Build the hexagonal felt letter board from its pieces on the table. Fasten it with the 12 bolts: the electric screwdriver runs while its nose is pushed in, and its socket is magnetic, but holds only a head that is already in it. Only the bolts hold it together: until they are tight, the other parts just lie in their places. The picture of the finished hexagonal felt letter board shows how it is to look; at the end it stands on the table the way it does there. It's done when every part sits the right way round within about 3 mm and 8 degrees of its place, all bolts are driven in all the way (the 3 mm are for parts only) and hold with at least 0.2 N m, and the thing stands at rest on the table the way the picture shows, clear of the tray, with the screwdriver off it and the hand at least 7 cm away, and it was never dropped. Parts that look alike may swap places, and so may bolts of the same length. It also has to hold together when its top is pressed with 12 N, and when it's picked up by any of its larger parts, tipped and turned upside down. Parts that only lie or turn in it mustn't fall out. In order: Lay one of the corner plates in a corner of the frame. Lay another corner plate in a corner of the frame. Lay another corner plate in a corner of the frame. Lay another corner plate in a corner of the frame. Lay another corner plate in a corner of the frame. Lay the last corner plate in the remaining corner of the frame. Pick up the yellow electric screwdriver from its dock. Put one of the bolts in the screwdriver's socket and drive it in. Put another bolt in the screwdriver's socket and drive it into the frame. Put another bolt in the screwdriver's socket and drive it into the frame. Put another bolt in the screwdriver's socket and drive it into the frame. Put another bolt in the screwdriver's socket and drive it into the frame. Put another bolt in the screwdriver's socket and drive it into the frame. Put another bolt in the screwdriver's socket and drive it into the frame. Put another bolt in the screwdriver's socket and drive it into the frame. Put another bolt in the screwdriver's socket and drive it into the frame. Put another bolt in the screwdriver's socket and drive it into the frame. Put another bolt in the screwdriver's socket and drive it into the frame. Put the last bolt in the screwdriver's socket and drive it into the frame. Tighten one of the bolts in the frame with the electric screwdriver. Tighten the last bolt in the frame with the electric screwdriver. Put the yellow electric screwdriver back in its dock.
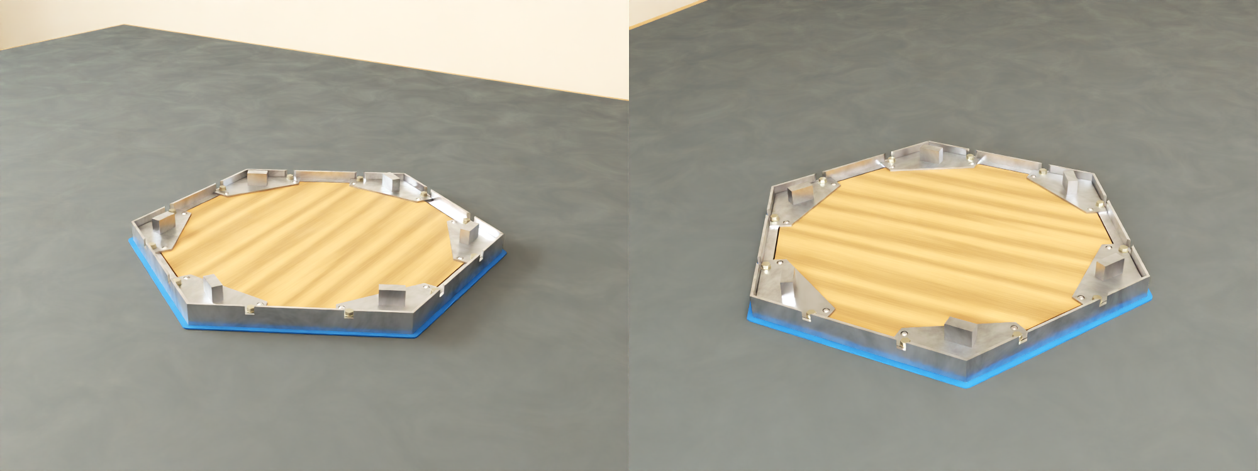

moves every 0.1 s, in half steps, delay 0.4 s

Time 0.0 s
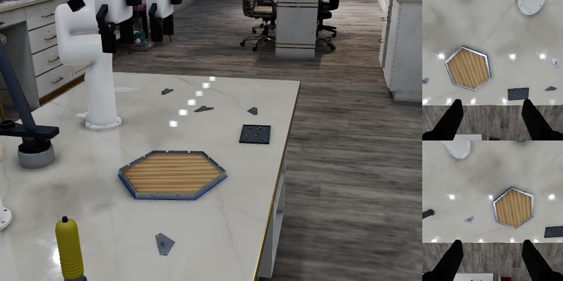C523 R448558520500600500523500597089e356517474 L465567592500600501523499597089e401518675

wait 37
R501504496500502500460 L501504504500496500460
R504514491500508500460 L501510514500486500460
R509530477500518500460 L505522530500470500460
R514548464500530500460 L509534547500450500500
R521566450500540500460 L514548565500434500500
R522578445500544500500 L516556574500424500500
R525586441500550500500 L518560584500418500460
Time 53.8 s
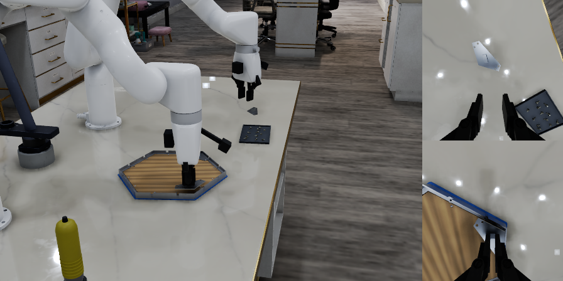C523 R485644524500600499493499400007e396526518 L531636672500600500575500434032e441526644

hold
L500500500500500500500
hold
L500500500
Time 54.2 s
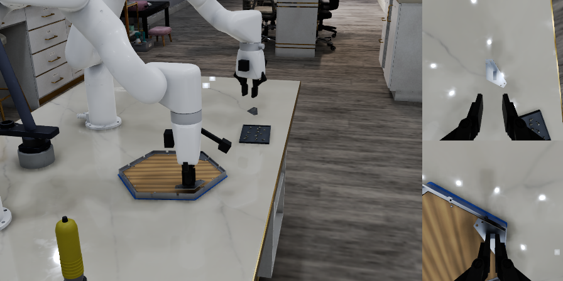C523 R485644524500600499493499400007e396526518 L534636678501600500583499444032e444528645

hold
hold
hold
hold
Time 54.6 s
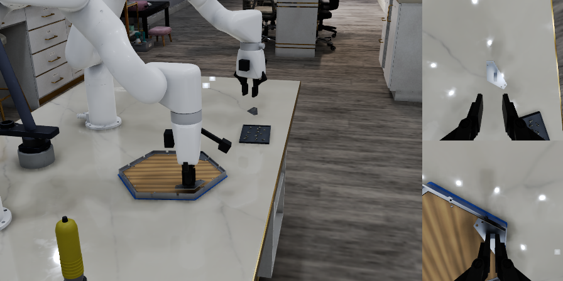C523 R485644524500600499493499400007e396526518 L534636679501600500583500445032e444528645

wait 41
R499504502 L503508503
R499510502 L506518507
R498516500 L511530512
R501514498 L520536516
R501508498 L516540515
R501504498 L512538514
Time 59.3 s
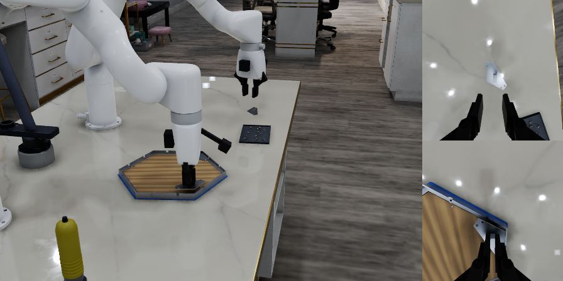C523 R485645525500600499493499400007e397527519 L534638679500600500583500445032e445529645

L508532506
R500502498 L505530503
R500502498 L502522501
R500504498e500504508 L500516500500498500468
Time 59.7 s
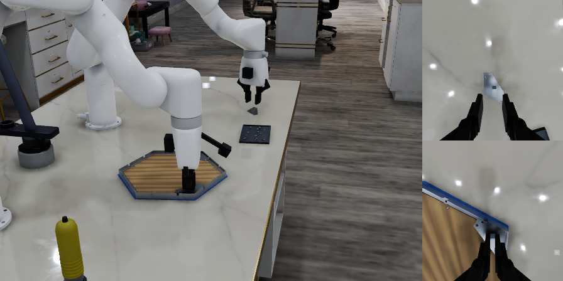C523 R485647524500600499493499400007e398527519 L537644682500600500583500445032e450533645

R500504500 L500508498
R502504500
R502504500
hold
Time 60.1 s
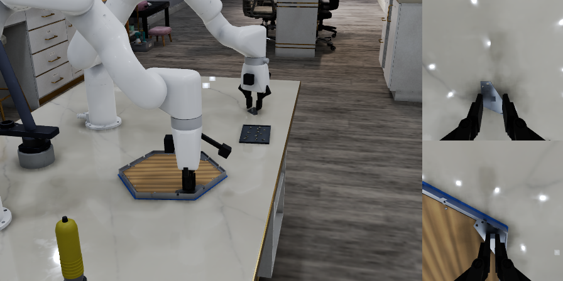C523 R485647524500600500493500400007e398527519 L538650683500600500583500445032e454536645

hold
hold
hold
hold
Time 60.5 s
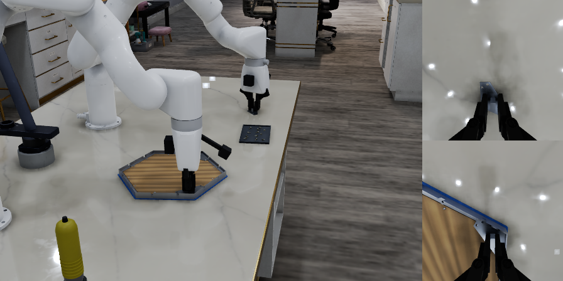C523 R485648524500600500493500400007e398528520 L538651682500600500584500445008e454537645

hold
hold
hold
hold
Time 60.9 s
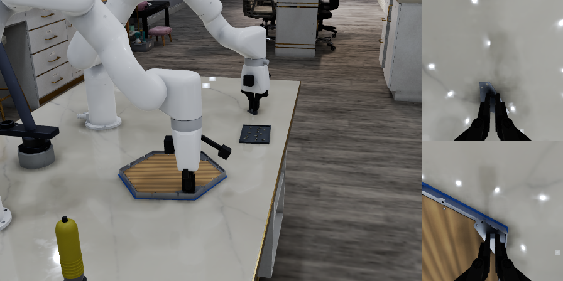C523 R485648524500600500493500400007e398528520 L538651682500600500584500445007e454537645

hold
hold
hold
hold
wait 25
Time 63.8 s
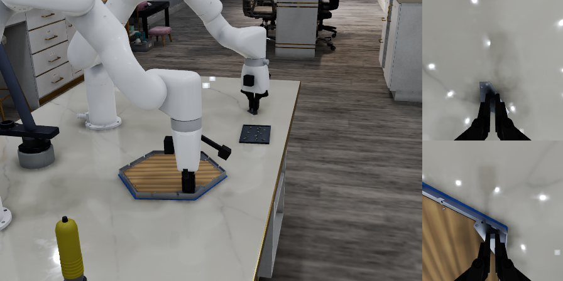C523 R485648523500600500493499400007e398528520 L538651683500600500584500445007e454537645

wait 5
R502502501500500500514 L500498500
R502502501500500500511 L500488500
L498474500
R500500500 L497448495500502500500
L488430484500506500500
R500490500 L474436459500512500500
R500480500 L453458433500518502500
R502460500 L439484412500524502500
